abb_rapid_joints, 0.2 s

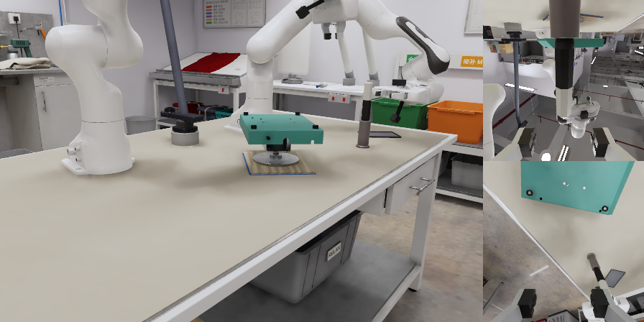R joints -5 25 63 94 -24 69 6, 500 121 378, 6 7 -100, -83 56 -1, 55. L joints -37 47 5 90 42 121 -150, 536 483 184, -36 -93 0, 93 -36 0, 55. Camera 1067 -962 345, -61 74 -28, 77 64 2
T_ROB_R: MoveAbsJ [-4.8,25.0,62.5,94.4,-23.9,69.3,6.3], vmax, fine, tool0;
T_ROB_R: g_MoveTo 54.9;
T_ROB_L: MoveAbsJ [-37.1,47.4,5.2,90.2,42.2,121.4,-149.7], vmax, fine, tool0;
T_ROB_L: g_MoveTo 55.0;

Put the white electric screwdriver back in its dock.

Stop;
